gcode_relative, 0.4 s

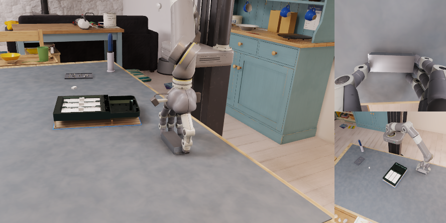R 375 590 29, 0 0 -100, -6 -100 0, 106, tips 0 -62 177, 30 66 179, 0 67 178, -30 57 179. Base. Camera 809 1403 490, -40 -84 -37, -91 41 5

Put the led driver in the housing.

G91 G1 X0.1 Y0.4 Z1.5 A0.0 B0.0 C0.0 S90.8
M100 (thumb) 0.0 1.1 0.0
M100 (middle) 0.0 -1.3 -0.1
M100 (ring) 0.0 -1.4 0.6
